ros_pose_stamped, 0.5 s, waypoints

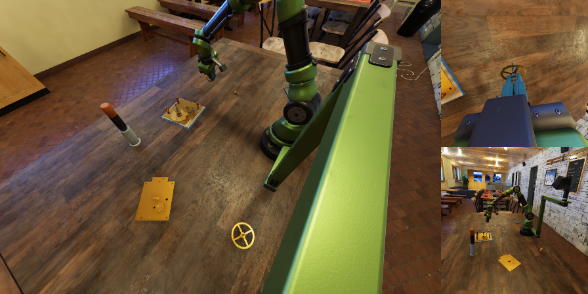R 446 -137 107, 14 -43 -89, 3 -90 44, 7. Camera 19 441 534, 30 -46 -83, -84 -55 0
pose: {position: {x: 0.4464, y: -0.1372, z: 0.1067}, orientation: {x: 0.972, y: 0.030, z: 0.068, w: 0.222}}
gripper: {position: 0.0066}

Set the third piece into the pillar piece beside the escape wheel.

pose: {position: {x: 0.4629, y: -0.0899, z: 0.1119}, orientation: {x: 0.922, y: 0.314, z: 0.027, w: 0.225}}
gripper: {position: 0.0004}
